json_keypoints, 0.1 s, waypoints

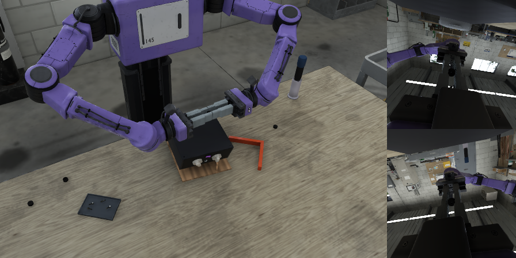R 495 -31 221, -2 100 0, -100 -2 0, 16. L 495 -7 222, 2 -100 0, 100 2 0, 16. Base. Camera 1193 -460 919, -64 35 -68, 48 88 1
{"right": {"points": [497.2, -150.6, 221.0, 513.1, -30.3, 221.3, 477.2, -31.0, 221.2]}, "left": {"points": [491.9, 113.4, 222.2, 512.5, -6.2, 221.8, 476.8, -7.0, 221.9]}, "base": [0.0, 0.0, 0.000]}

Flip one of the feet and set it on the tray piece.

{"right": {"points": [497.9, -150.7, 222.3, 518.7, -30.2, 221.2, 471.8, -31.2, 221.1]}, "left": {"points": [491.3, 112.8, 222.5, 504.1, -6.9, 222.2, 483.9, -7.4, 222.2]}, "base": [0.1, 0.0, 0.001]}
